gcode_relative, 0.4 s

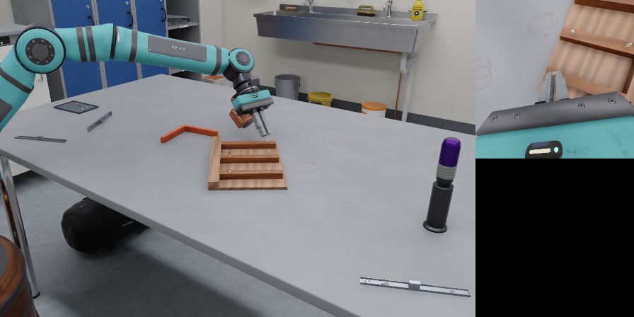R 986 -373 54, 3 -63 -78, -100 0 -3, 6. Base. Camera 251 -1391 526, 49 77 -41, 85 -53 -1

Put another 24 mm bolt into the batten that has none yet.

G91 G1 X-0.7 Y0.0 Z-2.1 A0.0 B0.0 C0.0 S0.0
